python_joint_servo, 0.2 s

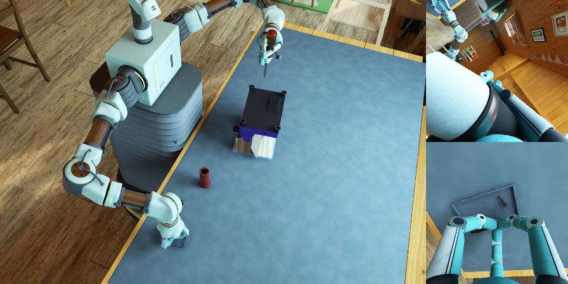R joints 104 81 -125 101 -115 82 -150, 381 -515 782, 0 1 -100, 83 -56 0, 0, tips 0 -9 131, 7 4 131, -7 4 130. L joints 112 55 -100 111 1 28 0, 490 58 1216, 19 -98 0, 98 19 0, 18, tips 0 -17 142, 11 -11 154, -16 -8 156. Torso joints 291. Base. Camera 718 -947 2034, -24 57 -79, 92 40 1
right.servo_j([1.822, 1.417, -2.179, 1.758, -2.002, 1.425, -2.619])
right.gripper.move(0.000)
right.move_thumb(0.000, -0.009, 0.131)
right.move_index(0.007, 0.004, 0.131)
right.move_middle(-0.007, 0.004, 0.130)
left.servo_j([1.951, 0.968, -1.750, 1.943, 0.009, 0.485, -0.003])
left.gripper.move(0.018)
left.move_thumb(0.000, -0.017, 0.142)
left.move_index(0.011, -0.011, 0.154)
left.move_middle(-0.016, -0.008, 0.156)
torso.move(0.291)
base.move(0.000, 0.000, 0.000)

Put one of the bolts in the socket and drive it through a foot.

right.servo_j([1.898, 1.460, -2.121, 1.811, -1.967, 1.527, -2.646])
right.move_thumb(0.000, -0.007, 0.131)
right.move_index(0.004, 0.002, 0.130)
right.move_middle(-0.006, 0.003, 0.130)
left.servo_j([1.959, 0.826, -1.721, 1.915, 0.044, 0.404, 0.046])
left.gripper.move(0.033)
left.move_thumb(0.001, -0.045, 0.118)
left.move_index(0.011, 0.003, 0.152)
left.move_middle(-0.016, 0.006, 0.153)
